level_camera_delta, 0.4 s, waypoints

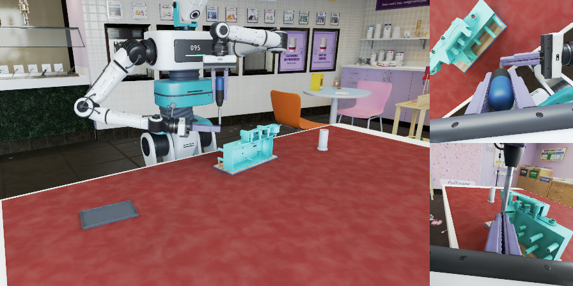R 9 334 1273, 99 10 8, 8 0 -100, 2. L 18 198 1273, 0 100 1, -100 0 -9, 34. Base. Camera 462, 0 30 95, 100 1 0

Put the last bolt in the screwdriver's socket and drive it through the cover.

R500500500500500500502 L502506500500499501489 B500500500
